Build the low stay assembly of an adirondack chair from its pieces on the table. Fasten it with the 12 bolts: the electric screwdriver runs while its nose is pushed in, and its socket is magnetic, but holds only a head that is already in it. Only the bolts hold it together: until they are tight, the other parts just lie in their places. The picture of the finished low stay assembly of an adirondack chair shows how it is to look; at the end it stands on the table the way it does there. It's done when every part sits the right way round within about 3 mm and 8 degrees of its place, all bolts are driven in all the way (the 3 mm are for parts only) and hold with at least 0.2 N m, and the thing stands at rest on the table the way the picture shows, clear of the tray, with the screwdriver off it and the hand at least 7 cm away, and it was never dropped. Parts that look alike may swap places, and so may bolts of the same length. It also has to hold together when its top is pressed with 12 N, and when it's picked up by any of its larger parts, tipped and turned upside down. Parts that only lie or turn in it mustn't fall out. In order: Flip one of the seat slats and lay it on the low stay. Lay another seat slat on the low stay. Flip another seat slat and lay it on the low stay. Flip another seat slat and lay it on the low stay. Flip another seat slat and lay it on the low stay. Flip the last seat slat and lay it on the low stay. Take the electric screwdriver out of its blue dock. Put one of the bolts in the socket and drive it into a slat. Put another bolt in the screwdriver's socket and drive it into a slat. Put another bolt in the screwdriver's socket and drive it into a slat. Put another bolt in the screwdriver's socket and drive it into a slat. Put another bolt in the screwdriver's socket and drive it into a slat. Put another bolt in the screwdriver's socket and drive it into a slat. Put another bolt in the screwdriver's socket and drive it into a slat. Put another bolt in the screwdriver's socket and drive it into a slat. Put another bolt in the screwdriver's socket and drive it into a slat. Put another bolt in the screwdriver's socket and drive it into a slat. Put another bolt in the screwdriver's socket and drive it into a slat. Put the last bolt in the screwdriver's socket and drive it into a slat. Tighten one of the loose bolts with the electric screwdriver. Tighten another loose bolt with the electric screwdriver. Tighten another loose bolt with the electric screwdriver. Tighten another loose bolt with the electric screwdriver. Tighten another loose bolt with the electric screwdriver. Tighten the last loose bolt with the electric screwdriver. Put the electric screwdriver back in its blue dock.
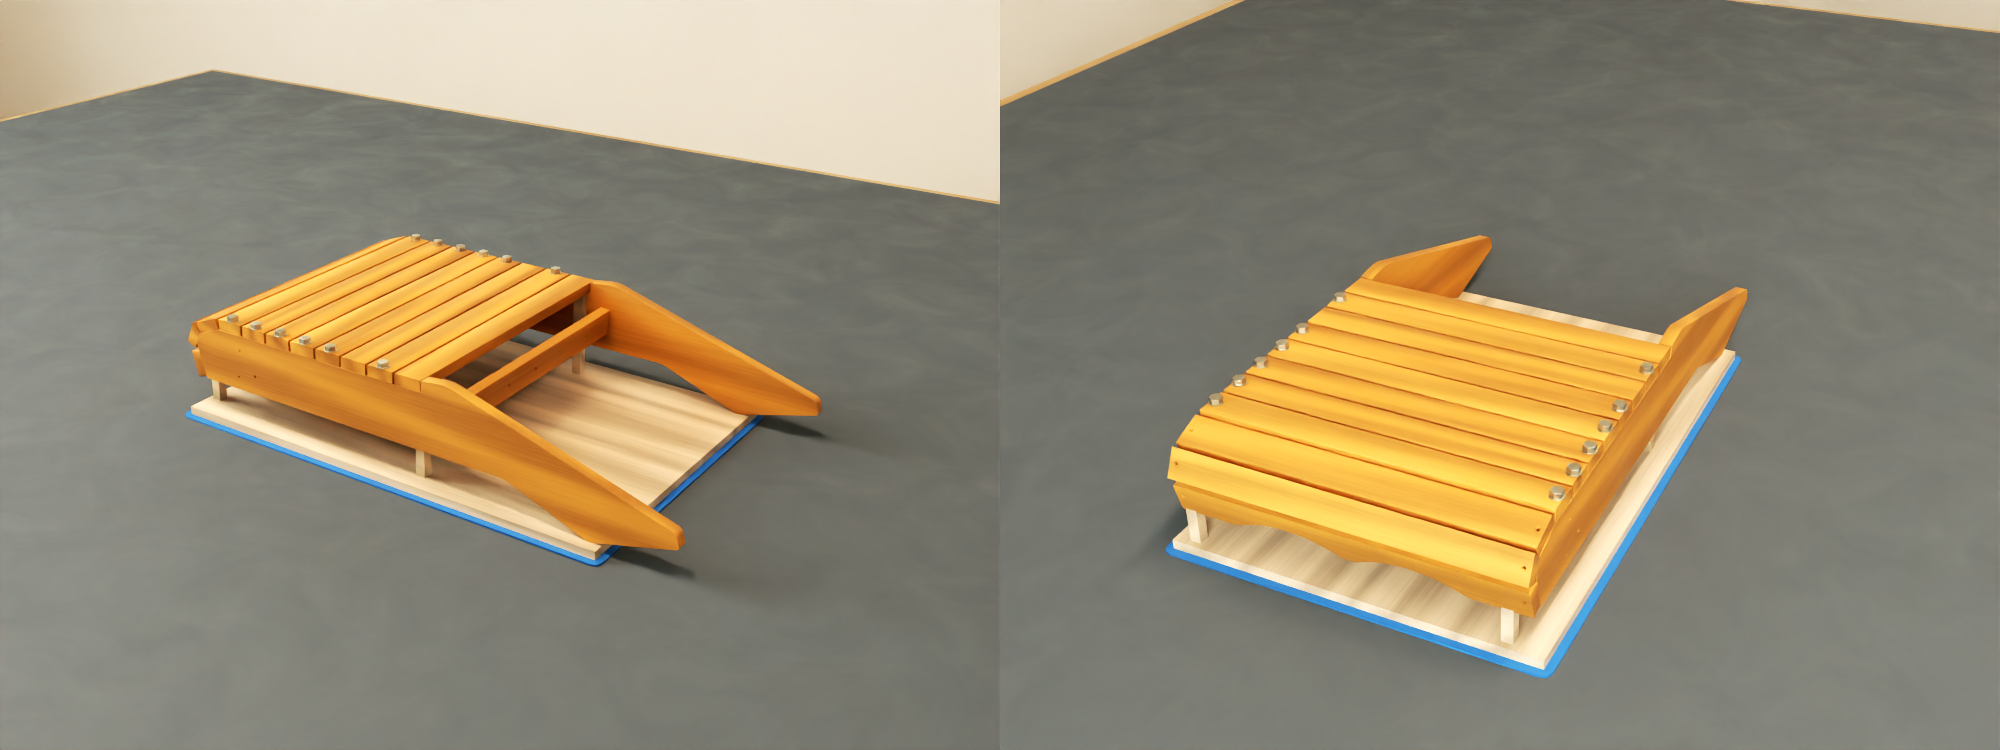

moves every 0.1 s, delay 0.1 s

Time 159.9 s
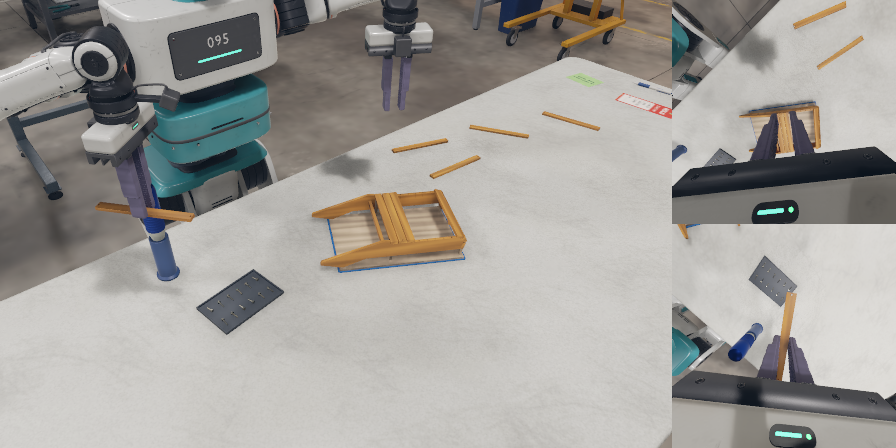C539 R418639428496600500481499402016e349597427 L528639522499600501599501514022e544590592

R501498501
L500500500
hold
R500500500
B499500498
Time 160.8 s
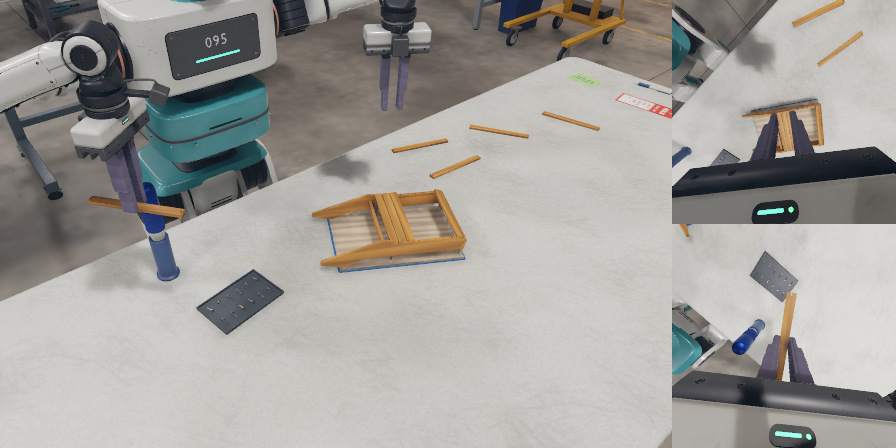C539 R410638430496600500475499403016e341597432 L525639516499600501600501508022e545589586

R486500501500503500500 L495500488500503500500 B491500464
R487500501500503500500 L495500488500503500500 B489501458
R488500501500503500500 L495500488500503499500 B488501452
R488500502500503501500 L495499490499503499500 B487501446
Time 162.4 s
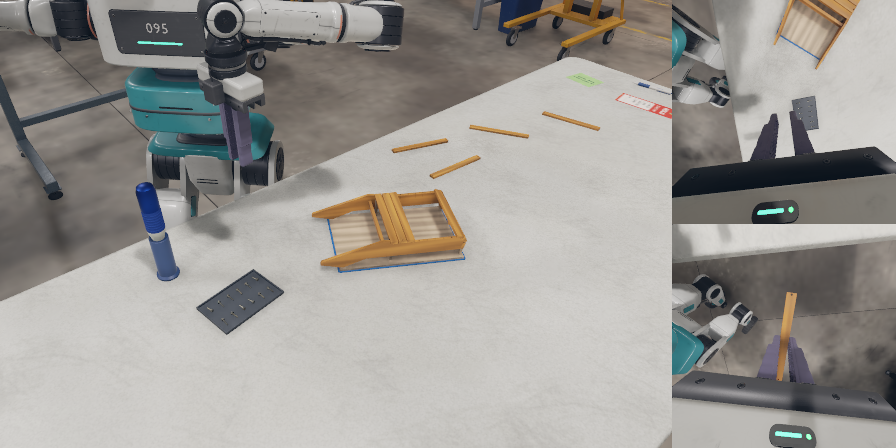C539 R310638505498600503409500459016e270599554 L450639467501600502567501426022e518586500

R501500499 L502500500 B480501421
R501500498 L502500500500499500500 B481501423
R502499497 L504500501 B482502426
R503500495500499501500 L506500500500499500500 B483502430
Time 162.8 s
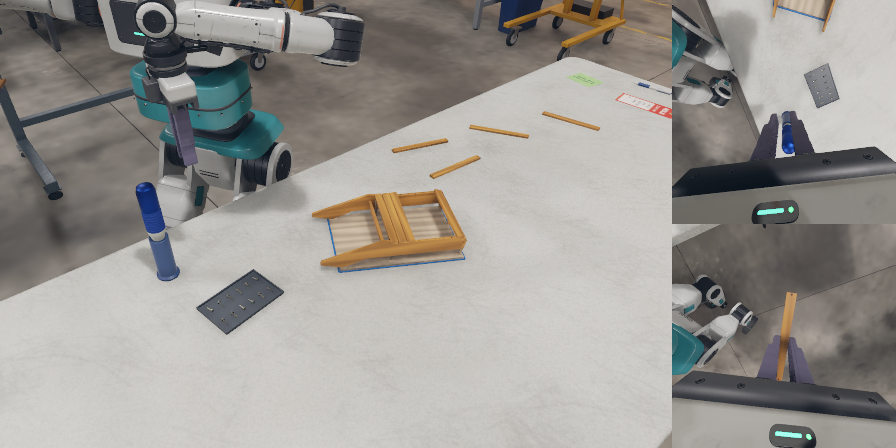C539 R298638542499600504401500485016e273599605 L423639469501600502546501411022e495586481

R503500494500498501500 L507500500499498501500 B484501434
R502500494500498500500 L507500501 B485500438
R501500493500498500500e499496494 L507500500500498500500 B486500443
R502500491500498500500 L508500499 B488501449
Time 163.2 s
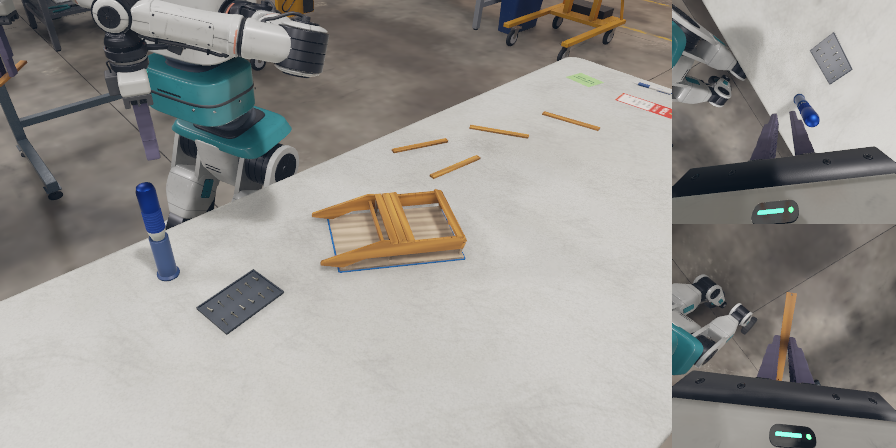C539 R296638565499600504400499500016e280598628 L408639474501600501532500405022e484587475

R503500489500498500500 L511501499500498500500 B489501455
R503500488501498500500 L512501498500497500500 B491500462
R502500489500497500500 L512500498500497500500 B492500468
R501500488500497500500 L511500499500497500500 B494500475
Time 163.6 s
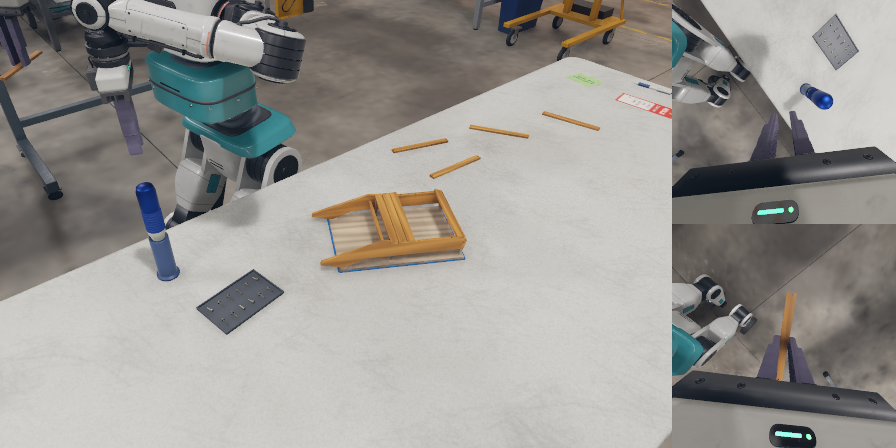C539 R298638579500600504400499510016e288597646 L401639478501600501523500403022e474587471

R502500487500497500500 L512500498500497500500 B496500482
R502500487500497500500 L513500497500497500500 B497500489
R501500487500497500500 L513500498500497500500
R502499487500497500500 L513500499500497500500 B495500503
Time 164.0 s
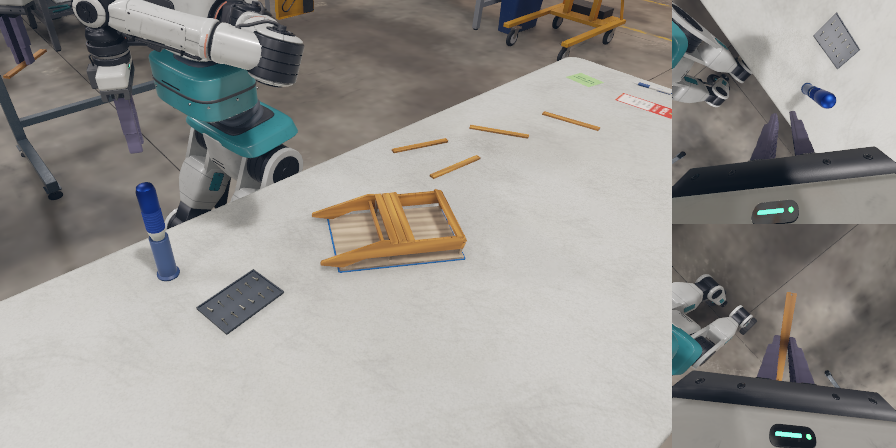C539 R299638580500600504400499509016e291596649 L402639479501600500523500403022e474589470

R502500487500497500500 L513500498501497500500 B487500510
R503500488499497500500 L514500499500497500500 B477500516
R504499489499497500500 L514499500500497500500 B468499522
R503499489500497501500 L512499500500497500500 B460499527
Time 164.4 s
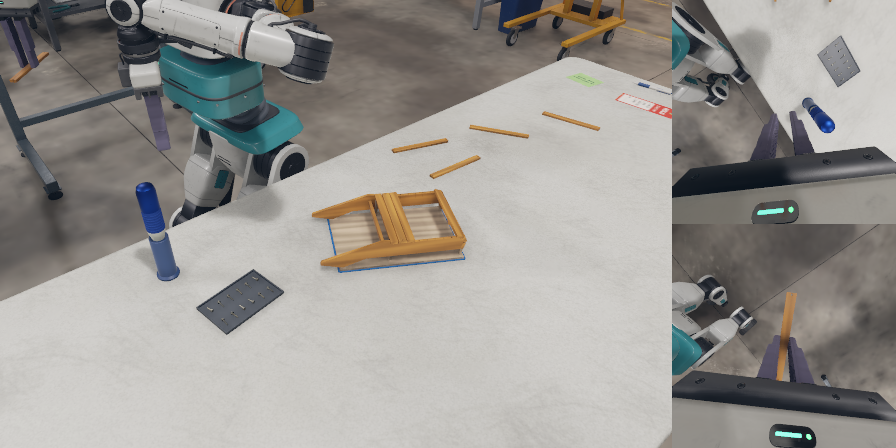C539 R307638576500600504400500500016e293596644 L419639485501600501532501405022e492591482

R503500490500497501500 L511499500500497500500 B453499532
R504499491499497500500 L511499500 B447498537
R504499492499498500500 L510499501500498500500 B442498541
R503500493500499500500 L508500501500498500500 B438498543
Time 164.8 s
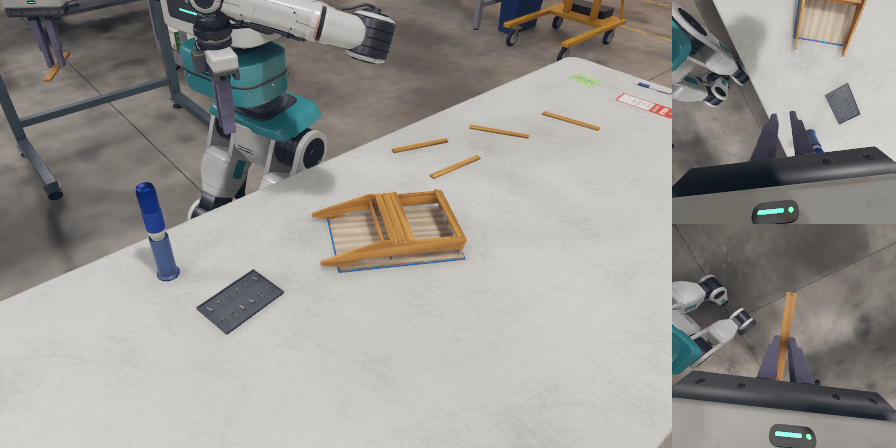C539 R326638577499600504401499485016e303596642 L451639504501600501546501411022e522592510

R503500494500499500500e501496494 L507500500500498500500 B435497545
R502500495 L506500501 B432497547
R501499497499499500500 L504499502500499499500 B431497548
B432497548
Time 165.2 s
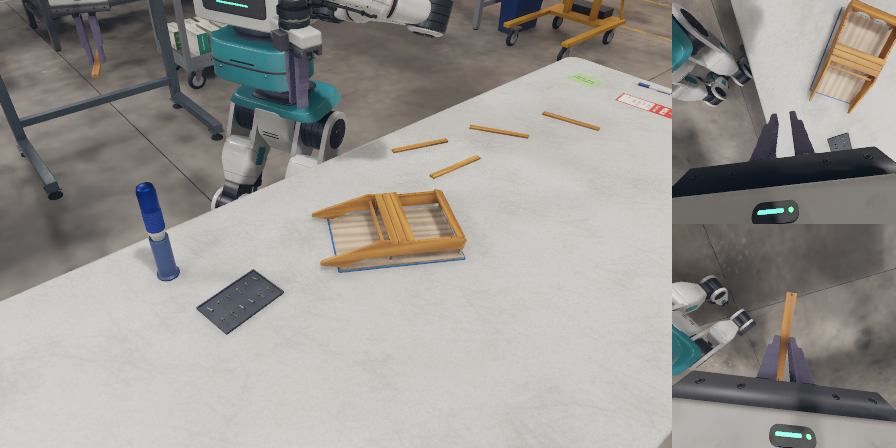C539 R350638585498600503405499470016e317595646 L485639533501600502560501420022e554593551

B434497546
R499501500 L498501499 B437497544
R498501502 L497500499500501500500 B441497542
R497500503500501500500 L496500498e498495499 B446498538
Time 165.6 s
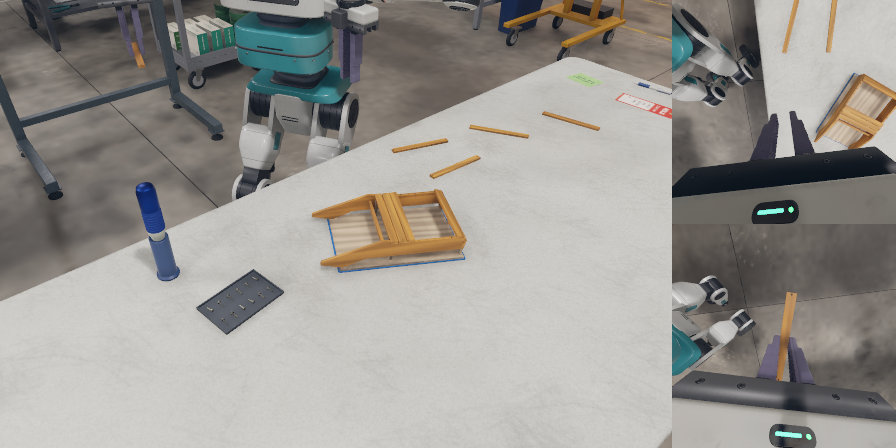C539 R370638598498600503410499456016e329595654 L510639564501600502570501429022e576593591

R496500504 L494500498500501500500 B452499534
R495500505500502500500 L493500497500502500500 B458499529
R494501506 L492500496500502500500 B466499524
R493501507500502500500 L490500495500502500500 B474500518
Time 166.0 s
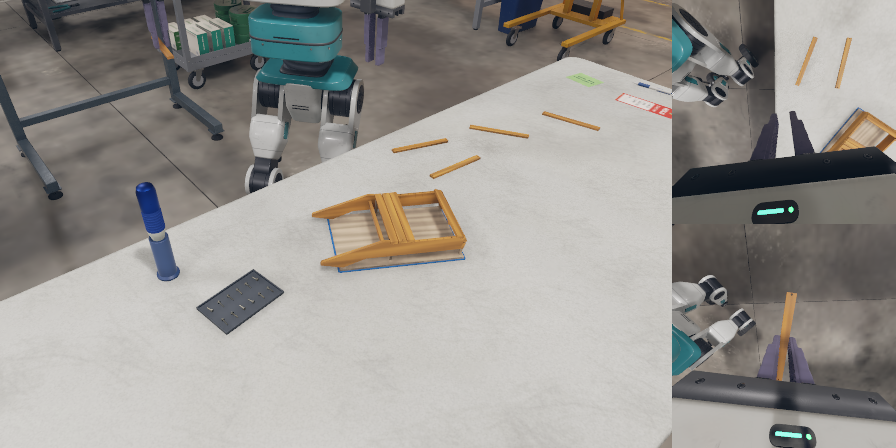C539 R380638609497600503413499451016e334595661 L522639584500600501574501433022e585592614

R492501507501503500500 L489501494500502500500 B483500512
R492500507501503500500 L490501494500502500500 B492500506
R492500506 L490500495500503500500 B501500505
R495500503500501500500 B508500511
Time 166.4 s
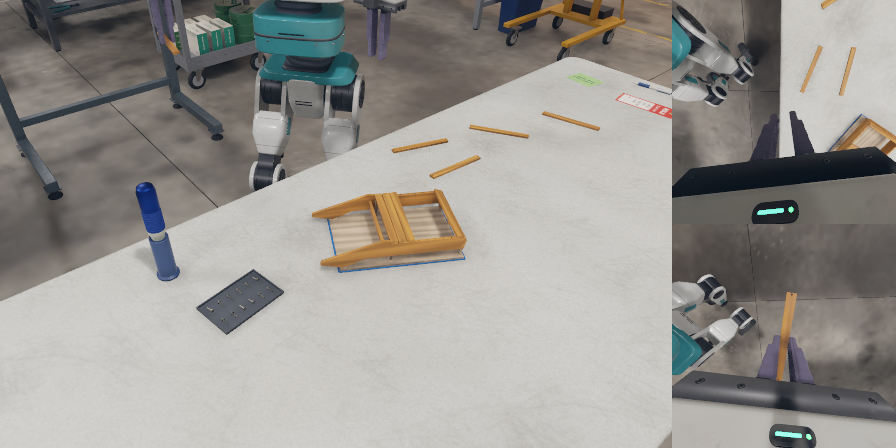C539 R380638615497600503413499451016e335596668 L522639590500600501574501433022e587590622

R502501496501500500500 L503501501501499500500 B515500521
R508500490501497500500 L511501505500497500500 B522501532
R512500487500496500500 L515501507500496500500 B528501542
R513500487500496500500 L515500508500495500500 B534502551
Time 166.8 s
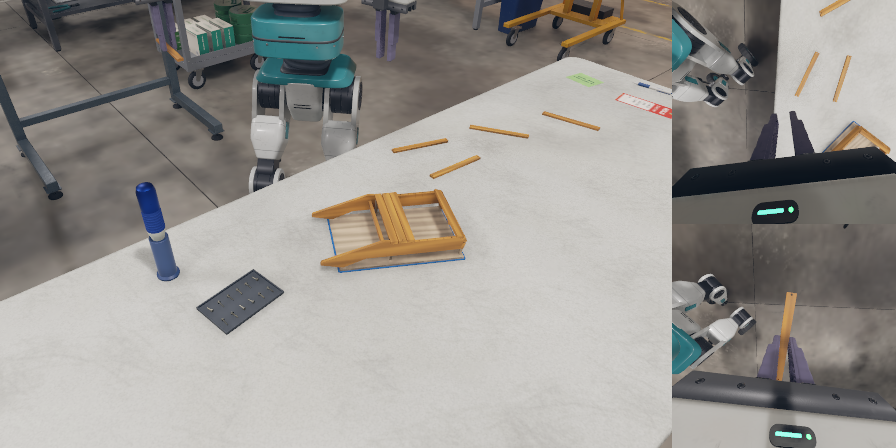C539 R386638599497600503418500443016e337596652 L530639588500600501580500440022e591591625

R512500489500496500500 L513500509500496500500 B539502559
R512501490500496500500 L512501509501496500500 B543503565
R511501492500496500500 L510501509501497500500 B547503571
R509500494499497500500 L507500508500497500500 B550503575
